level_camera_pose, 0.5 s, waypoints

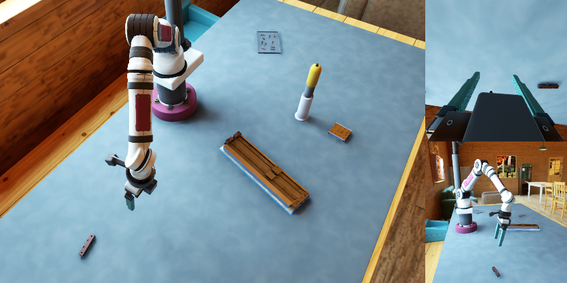R -204 879 481, -18 97 16, -50 5 -87, 75. Camera 946, 0 80 61, 100 0 0
R449720370482597516450505413075

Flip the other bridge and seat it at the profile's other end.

R415728340499600499465499406075
